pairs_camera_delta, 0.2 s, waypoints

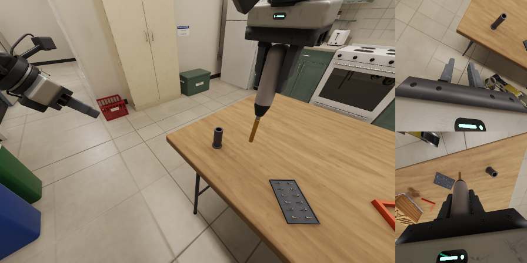R 145 -99 285, 10 72 68, -63 -48 60, 36. L -290 -56 383, 34 35 87, 81 36 -46, 32. Base. Camera 486, 0 -78 -62

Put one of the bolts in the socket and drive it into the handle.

R: position x=+6 y=+1 z=-3 rotation rx=+0.0 ry=+0.4 rz=+0.3 grip=-10 | L: position x=+7 y=-2 z=+2 rotation rx=+0.0 ry=+0.4 rz=+0.3 | base forward=-56 left=+2 turn_left=-4.7
